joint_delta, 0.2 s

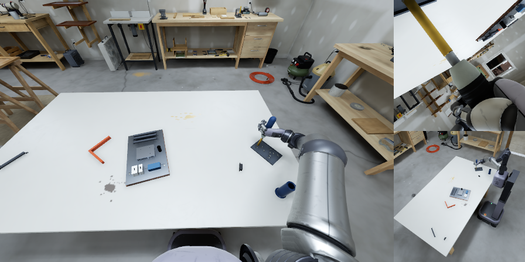R joints 95 33 -14 49 -79 82 -49, 632 -365 903, 99 10 -8, -11 98 -17, 0, tips 14 55 98, 17 60 105, 4 32 102, -10 44 101. Torso joints 767. Base. Head 0 50. Camera 129 -2 1436, 65 0 -76, 0 -100 0

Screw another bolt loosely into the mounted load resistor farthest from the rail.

R492500503492502499502500t502514492i500493499m500497498r500501501 B500500500
